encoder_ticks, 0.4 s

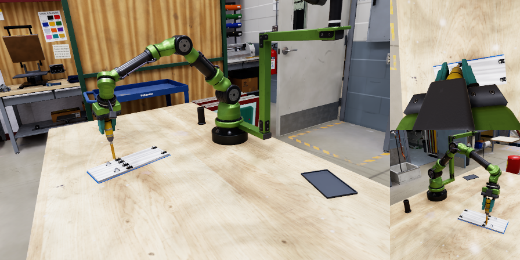R joints -5 38 -4 75 -45 75 67, 532 -68 149, 10 -40 -91, -97 -24 0, 34. Camera 621 1013 473, -38 -86 -33, -90 43 -8
1991,2483,1999,2899,1534,2901,2809,34

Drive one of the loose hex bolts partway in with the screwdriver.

1993,2477,1999,2911,1536,2893,2813,0
